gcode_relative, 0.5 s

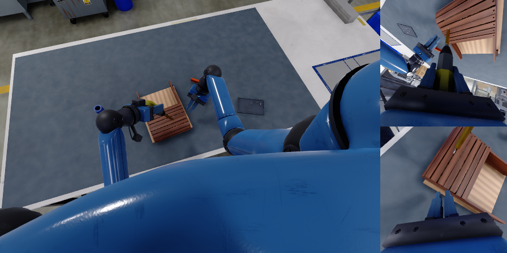R 485 -133 83, -16 50 -85, 66 69 28, 11. L 446 22 251, 44 -60 -67, 57 76 -30, 38. Base. Camera 84 -16 880, 35 -10 -93, -28 -96 0

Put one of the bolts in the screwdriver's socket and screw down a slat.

T1 G91 G1 X30.6 Y64.3 Z13.5 A-1.3 B-11.2 C30.1 S10.6
T2 G91 G1 X56.5 Y56.6 Z-0.8 A17.9 B-0.9 C-7.9 S28.0
